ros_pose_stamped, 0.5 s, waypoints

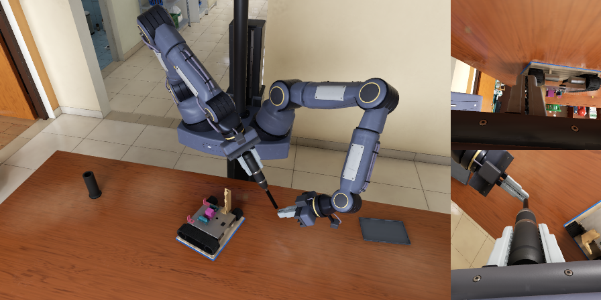R 392 137 241, 8 49 -87, 60 -72 -35, 32. L 409 243 74, -14 -79 -60, 99 -17 -1, 2. Base. Camera 1143 244 915, -76 -20 -62, -24 97 -1
right_pose: {position: {x: 0.3921, y: 0.1371, z: 0.2406}, orientation: {x: -0.919, y: -0.300, z: -0.118, w: 0.229}}
right_gripper: {position: 0.0316}
left_pose: {position: {x: 0.4092, y: 0.2430, z: 0.0742}, orientation: {x: 0.684, y: 0.578, z: -0.343, w: 0.286}}
left_gripper: {position: 0.0017}
base: {forward: 0.0000, left: 0.0000, turn_left: 0.000}

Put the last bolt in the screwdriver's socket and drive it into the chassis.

right_pose: {position: {x: 0.3921, y: 0.1373, z: 0.2413}, orientation: {x: -0.918, y: -0.300, z: -0.118, w: 0.230}}
right_gripper: {position: 0.0000}
left_pose: {position: {x: 0.4088, y: 0.2393, z: 0.0835}, orientation: {x: 0.684, y: 0.577, z: -0.343, w: 0.286}}
left_gripper: {position: 0.0000}
